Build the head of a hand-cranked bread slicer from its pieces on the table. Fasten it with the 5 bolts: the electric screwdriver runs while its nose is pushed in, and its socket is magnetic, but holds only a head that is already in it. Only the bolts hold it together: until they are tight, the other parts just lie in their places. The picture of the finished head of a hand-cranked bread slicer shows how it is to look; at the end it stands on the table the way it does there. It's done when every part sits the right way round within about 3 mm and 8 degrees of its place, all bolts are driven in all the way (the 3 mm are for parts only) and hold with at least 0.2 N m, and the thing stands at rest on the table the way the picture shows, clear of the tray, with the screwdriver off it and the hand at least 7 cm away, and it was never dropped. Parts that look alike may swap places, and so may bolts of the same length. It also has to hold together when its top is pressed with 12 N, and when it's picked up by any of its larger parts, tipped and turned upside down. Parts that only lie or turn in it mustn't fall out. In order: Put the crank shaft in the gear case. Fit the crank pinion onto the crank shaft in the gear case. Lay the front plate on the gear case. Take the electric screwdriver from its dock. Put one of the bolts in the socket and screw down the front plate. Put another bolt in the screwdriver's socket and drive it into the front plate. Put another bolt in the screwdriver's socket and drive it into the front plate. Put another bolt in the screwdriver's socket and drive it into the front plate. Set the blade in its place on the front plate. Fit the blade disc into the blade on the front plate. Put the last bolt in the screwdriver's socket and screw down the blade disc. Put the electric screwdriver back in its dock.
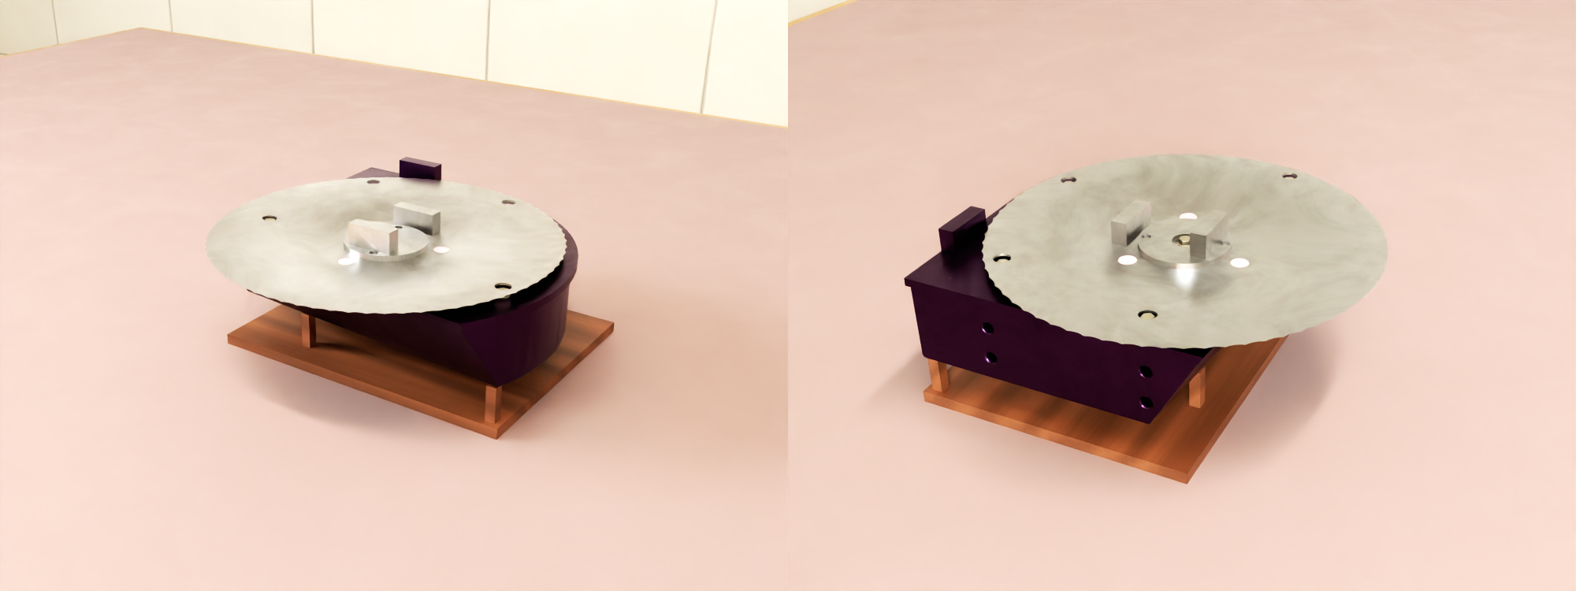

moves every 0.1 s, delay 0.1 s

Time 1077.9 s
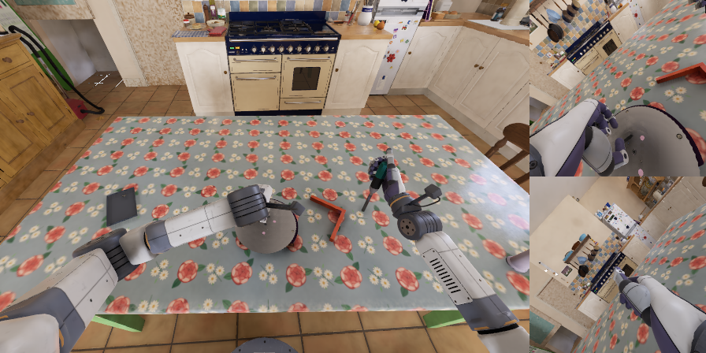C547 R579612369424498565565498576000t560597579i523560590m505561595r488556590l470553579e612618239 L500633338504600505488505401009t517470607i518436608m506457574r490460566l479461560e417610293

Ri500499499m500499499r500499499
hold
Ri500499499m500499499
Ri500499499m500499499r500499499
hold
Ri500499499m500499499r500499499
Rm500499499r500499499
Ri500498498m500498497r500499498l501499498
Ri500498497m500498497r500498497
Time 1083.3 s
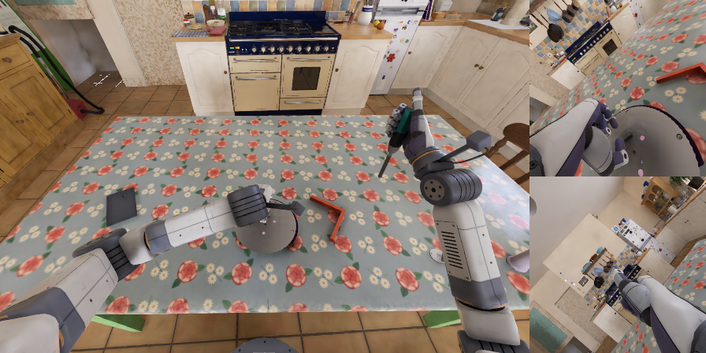C547 R573566367425491565566485574000t565595579i522548579m505546576r489543573l471543571e603623251 L500633338504600505488505401009t517470607i518436608m506457574r490460566l479461560e417610293

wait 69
L500495500
L500488499
L500485499
L500487500
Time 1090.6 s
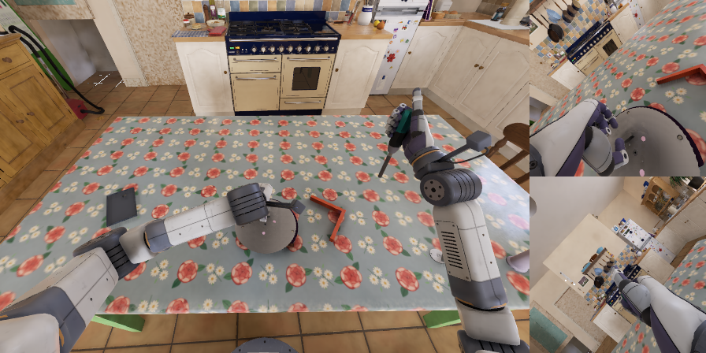C547 R573566367425491565566485574000t565595579i522548579m505546576r489543573l471543571e603623251 L500631338504600505488505401009t517470607i518436608m506457574r490460566l479461560e417609294

L499491501
hold
hold
hold
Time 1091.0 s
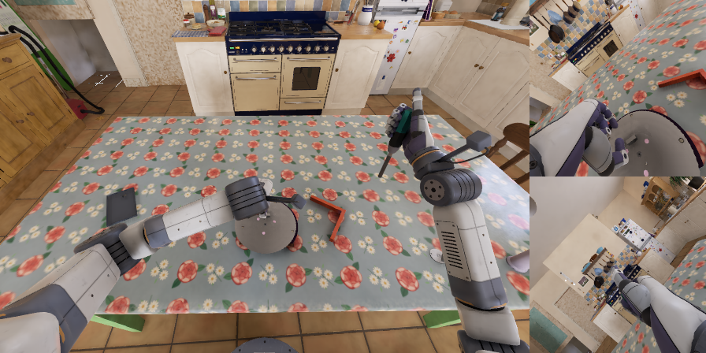C547 R573566367425491565566485574000t565595579i522548579m505546576r489543573l471543571e603623251 L500627338504600505488505401009t517470607i518436608m506457574r490460566l479461560e418608295

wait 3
B500497500
B500490500
B500480500
B500471500
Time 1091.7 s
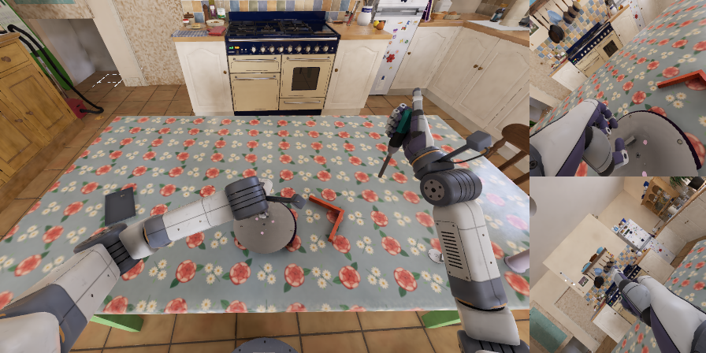C547 R573566367425491565566485574000t565595579i522548579m505546576r489543573l471543571e603623251 L500627338505600505488505401009t517470607i518436608m506457574r490460566l479461560e418608295

B500463500
B501455499
B501449499
L501500500 B500442500
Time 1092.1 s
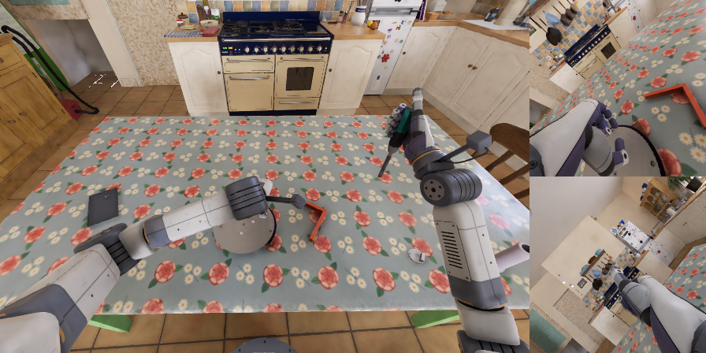C547 R573566367425491565566485574000t565595579i522548579m505546576r489543573l471543571e601623251 L500627338504600505488505401009t517470607i518436608m506457574r490460566l479461560e415608295

B501438500
B501434500
B500431499
B501430499
